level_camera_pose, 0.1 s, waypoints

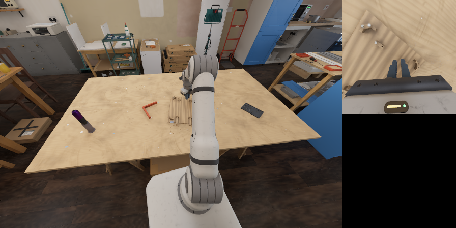R 139 618 745, 11 98 15, 78 -17 60, 11. Base. Head -14 48. Camera 675, 0 74 67, 100 0 0
R535654436511598515578483560011 B500500500 E500500

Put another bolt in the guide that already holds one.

R556654434515597520555475580011 E504501
